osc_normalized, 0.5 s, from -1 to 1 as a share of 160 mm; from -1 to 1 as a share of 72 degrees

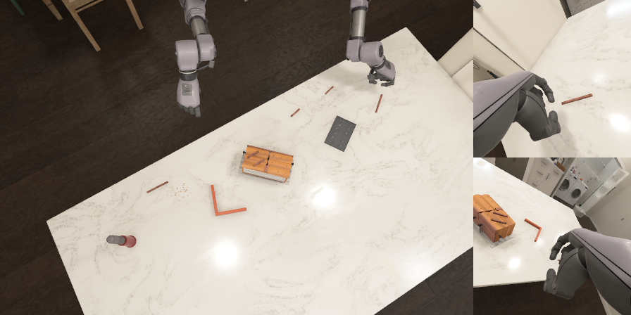R 379 -331 266, -1 0 -100, 100 0 -1, 8, tips 15 30 108, 22 63 109, 5 44 74, -11 40 66, -27 38 60. L 186 440 102, 1 -1 -100, -9 -100 1, 7, tips 15 -31 108, 22 -62 109, 5 -44 74, -11 -40 66, -27 -37 59. Base. Camera 904 -176 1358, -29 0 -96, 0 100 0

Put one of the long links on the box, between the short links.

[0.000, 0.000, 0.000, 0.000, 0.000, 0.000, 0.83, 0.000, 0.000, 0.000, 0.000, 0.000, 0.000, 0.000, 0.000, 0.000, 0.000, 0.000, 0.000, 0.000, 0.000, 0.000, 0.032, 0.343, -0.296, 0.005, 0.008, -0.095, 0.84, 0.000, 0.000, 0.000, 0.000, 0.000, 0.000, 0.000, 0.000, 0.000, 0.000, 0.000, 0.000, 0.000, 0.000, 0.000, 0.000, 0.000, 0.000]
